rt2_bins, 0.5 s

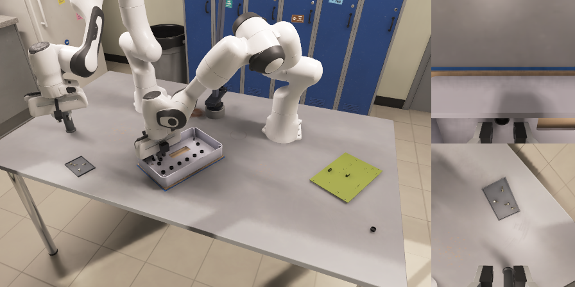R 570 -401 220, 0 1 -100, 68 -73 -1, 21. L 446 -69 40, 0 0 -100, -89 45 0, 21. Camera 1345 541 880, -75 -30 -59, -37 93 -1

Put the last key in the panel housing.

0 128 128 128 128 128 128 189 133 195 157 127 128 159 174
